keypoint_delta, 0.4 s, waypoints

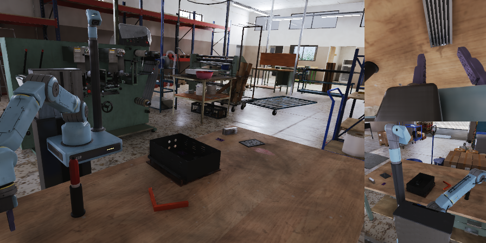R -461 485 544, 18 97 -18, -72 0 -70, 54. Base. Camera 559, 1 28 96, 100 -4 0

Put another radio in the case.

R502538485500500500500500500
